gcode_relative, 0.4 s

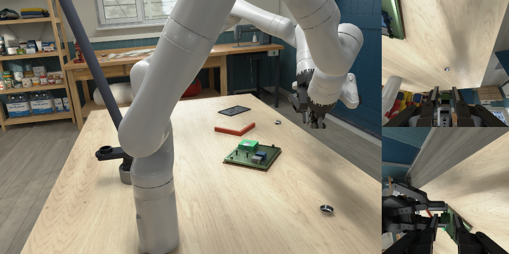R 535 -154 956, 25 66 -71, -24 -66 -71, 28. L 550 -118 945, -24 -66 -71, 94 -34 0, 26. Camera 71 -945 1265, 12 93 -34, 99 -16 -7

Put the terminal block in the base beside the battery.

T1 G91 G1 X0.3 Y-0.1 Z0.0 A0.0 B0.0 C0.2 S9.4
T2 G91 G1 X0.0 Y0.0 Z0.0 A0.0 B0.0 C0.0 S18.2
